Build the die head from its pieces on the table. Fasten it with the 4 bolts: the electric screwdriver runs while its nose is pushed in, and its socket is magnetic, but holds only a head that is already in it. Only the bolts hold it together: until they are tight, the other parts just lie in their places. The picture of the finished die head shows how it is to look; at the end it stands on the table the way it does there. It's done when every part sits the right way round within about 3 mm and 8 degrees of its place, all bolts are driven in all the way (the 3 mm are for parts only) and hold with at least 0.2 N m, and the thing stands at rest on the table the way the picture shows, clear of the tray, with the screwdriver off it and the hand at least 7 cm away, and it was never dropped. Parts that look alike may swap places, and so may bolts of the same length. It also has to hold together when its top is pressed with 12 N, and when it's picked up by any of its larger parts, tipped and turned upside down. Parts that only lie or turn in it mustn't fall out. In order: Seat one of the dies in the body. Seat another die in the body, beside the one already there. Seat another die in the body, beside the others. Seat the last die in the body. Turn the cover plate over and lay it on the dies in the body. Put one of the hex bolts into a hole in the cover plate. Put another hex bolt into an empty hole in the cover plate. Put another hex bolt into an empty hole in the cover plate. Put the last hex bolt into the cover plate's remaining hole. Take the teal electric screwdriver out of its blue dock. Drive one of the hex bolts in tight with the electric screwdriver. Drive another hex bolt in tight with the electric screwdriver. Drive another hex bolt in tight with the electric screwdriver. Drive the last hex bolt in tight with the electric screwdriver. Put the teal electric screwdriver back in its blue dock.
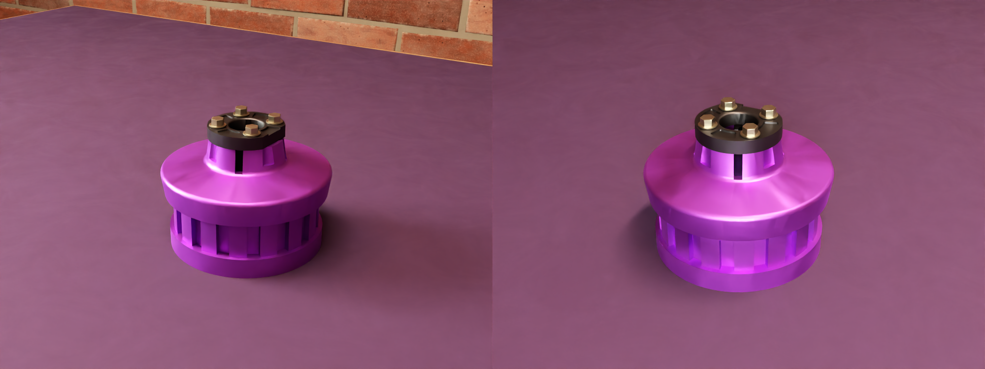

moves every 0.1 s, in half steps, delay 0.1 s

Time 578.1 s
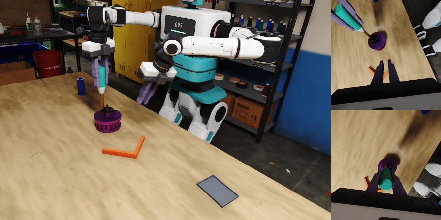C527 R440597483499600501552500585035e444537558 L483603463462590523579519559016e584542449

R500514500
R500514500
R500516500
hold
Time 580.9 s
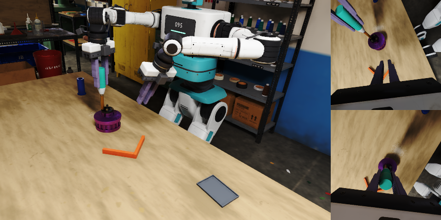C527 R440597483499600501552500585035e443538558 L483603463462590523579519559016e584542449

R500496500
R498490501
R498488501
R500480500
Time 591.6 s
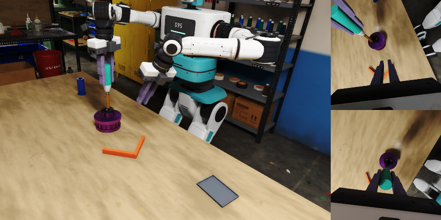C527 R447592479500600501552499585035e450534554 L482603463462590523579518559016e584542449

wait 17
R496502501
R491508504
R491512504
R494512502
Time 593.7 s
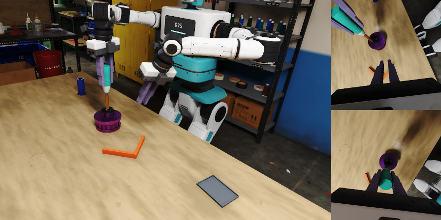C527 R446594479500600501552499585035e449535554 L482603463462590523579518559016e584542449

R498514501
R498514501
R498512501
R500512500
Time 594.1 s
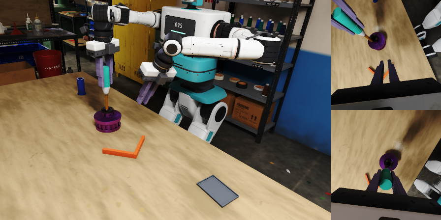C527 R446595479500600500552500585035e449535555 L482603463462590523579519559016e584542449

R500514500
hold
R500514500
R500512500
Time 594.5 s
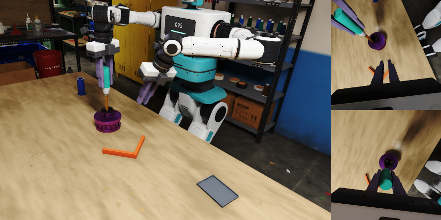C527 R446596479500600501552499585035e449536554 L483603463462590523579518559016e584542449

R500512500
hold
R500514500
R500514500
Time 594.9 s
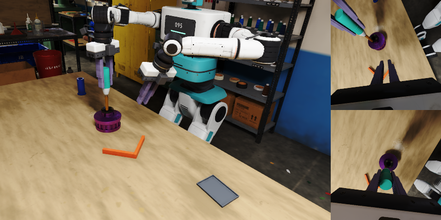C527 R446596479500600501552500585035e448536555 L483603463462590523579519559016e584542449

R500514500
hold
R500516500
hold
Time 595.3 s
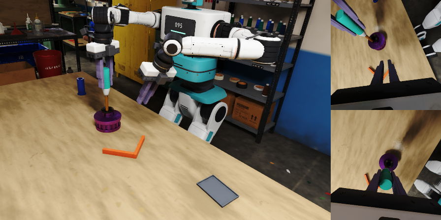C527 R446596480500600500552500585035e448536555 L483603463462590523579519559016e584542449

R500516500
hold
R500518500
hold
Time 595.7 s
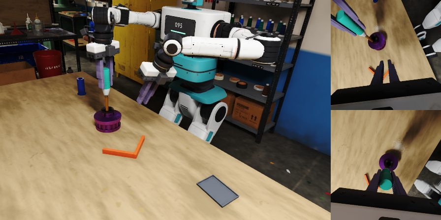C527 R446597480500600500552500585035e448536555 L483603463462590523579519559016e584542449

hold
hold
hold
R500516500
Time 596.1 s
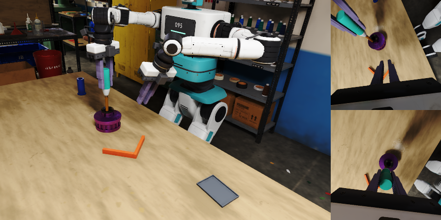C527 R446597480500600500552500585035e448536555 L483603463462590523579519559016e584542449

R500516500
R500518500
hold
hold
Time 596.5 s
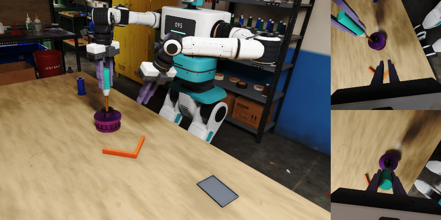C527 R446597480500600500552500585035e448537555 L483603463462590523579519559016e584542449

hold
hold
R500516500
hold
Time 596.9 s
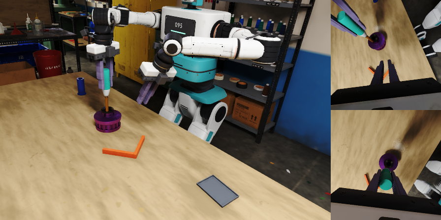C527 R446597480500600500552500585035e448537555 L483603463462590523579519559016e584542449

R500516500
hold
R500516500
hold
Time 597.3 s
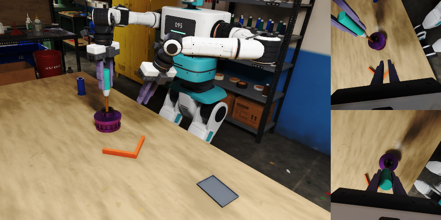C527 R446598480500600500551500586035e448537555 L483603463462590523579519559016e584542449

hold
hold
hold
hold
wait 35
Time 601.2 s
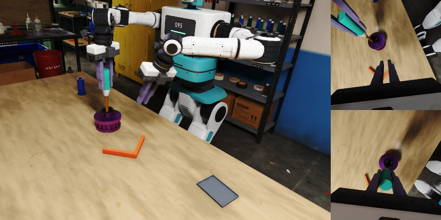C527 R446598480500600500552500585035e448537555 L483603463462590523579519559016e584542449

hold
hold
hold
hold
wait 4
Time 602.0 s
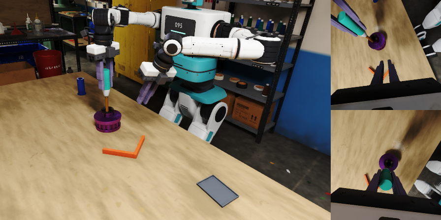C527 R446598480500600500552500585035e448537555 L483603463462590523579519559016e584542449

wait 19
R500512500
R500504500
R500494500
R500490500
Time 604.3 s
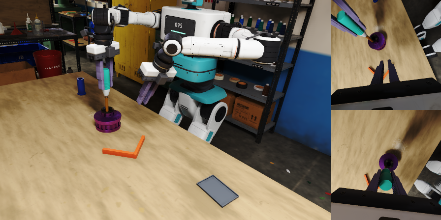C527 R446597479500600501552500585035e448536555 L482603463462590523579518559016e584542449

R500486500
R500478500
R499476503
R494474507
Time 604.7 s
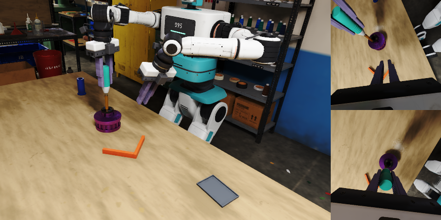C527 R446594480500600501552499585035e449535554 L482603463462590523579518559016e584542449

R488468518500504500500
R477464539500508500500
R465462559500510500500
R455460570499512498500
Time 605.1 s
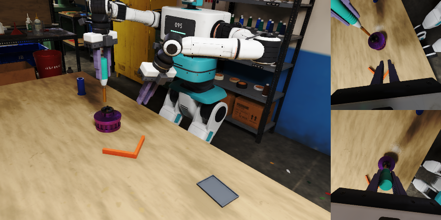C527 R441586488499600500556500583035e441531562 L482603463462589523579518559016e584542449

R451462576501514497500e448478570
R448468581502514499500
R447476584503514501500
R449486583502514499500
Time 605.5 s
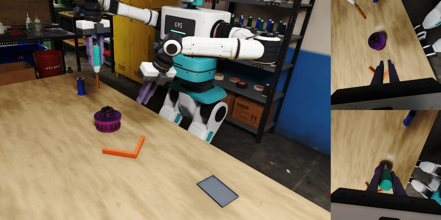C527 R430580503500600500564500577035e432528575 L482603463462589523579518559016e584542449

R450490580500514500500
R449494583500514500500
R447494584502512499500
R446496586502512499500
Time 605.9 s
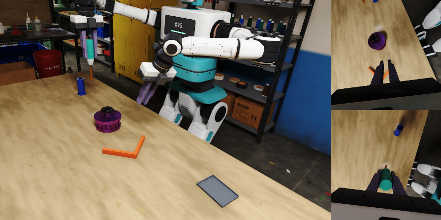C527 R417578524500600500572500569035e422528597 L482603463462589523579518559016e585542449

R446500586502514499500
R448504585502514499500
R449508583502514499500
R449516583500514500500
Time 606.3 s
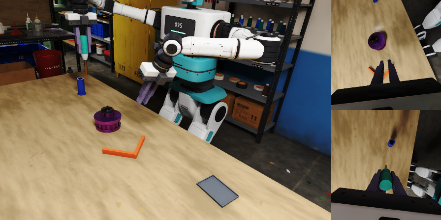C527 R405579543500600500579499561035e420531614 L482603463462589523579518559016e585542449

R448524581500514500500
R448532581500512500500
R451536576502512499500
R458534567502512499500
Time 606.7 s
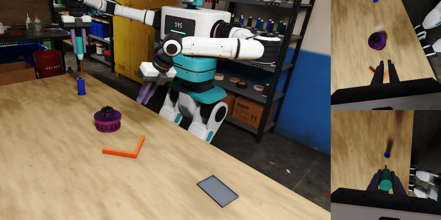C527 R395585559501600500584499554035e420534626 L482603463462589523579518559016e585542449

R468530554501510502500
R483524533501506502500
R493518514e503500514
R497510503
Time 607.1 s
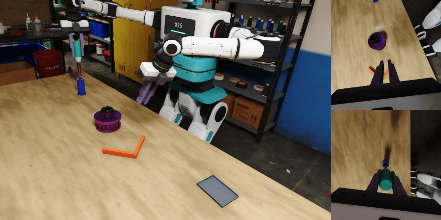C527 R389592568500600501588499548035e421538635 L482603463462590523579518559016e584542449

hold
hold
hold
hold
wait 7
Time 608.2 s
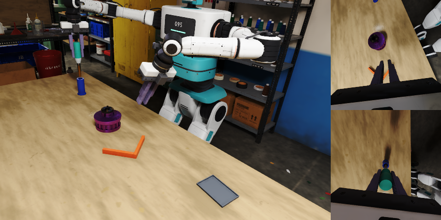C527 R389593569500600501588499548035e421538635 L482603463462590523579518559016e584542449

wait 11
R501506497
R502516495
R503530497
R502540499
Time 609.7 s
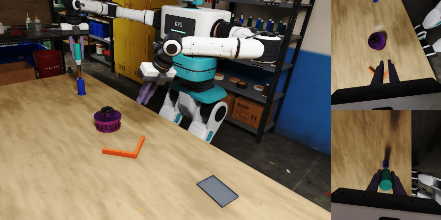C527 R389596568500600501588499548035e421538635 L482603463462590523579518559016e584542449

R500546500
R499548498
R500548500
R500548500
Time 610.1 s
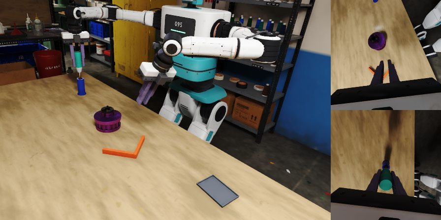C527 R389607568500600501588499548035e421542636 L482603463462590523579518559016e584542449

R501540502
R500528500
R500518500
R500514500
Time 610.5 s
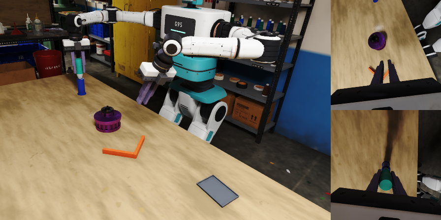C527 R389616568500600501588499548035e421545636 L482603463462590523579518559016e584542449

R500508500
hold
hold
hold
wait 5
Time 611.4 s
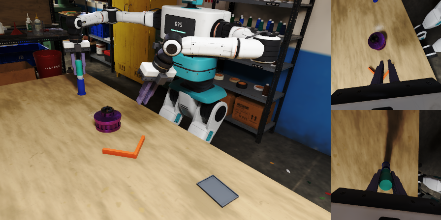C527 R389617568500600501588499548035e421546636 L482603463462590523579518559016e584542449

R502500499498500501514
R502500499498500501509
hold
hold
hold
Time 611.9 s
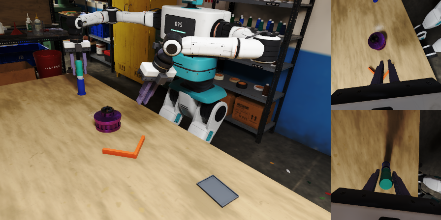C527 R389617568500600500588500548048e421546636 L482603463462590523579518559016e584542449

R498500501499500498504
hold
hold
R500494500
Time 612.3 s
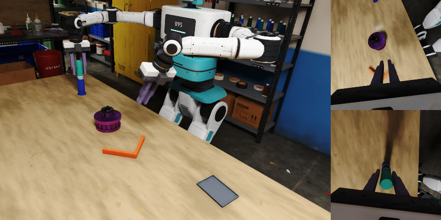C527 R389617568501600500588499548048e421546636 L482603463462590523579518559016e584542449

R500478500
R500460500
R500448500
R501442502500500500503
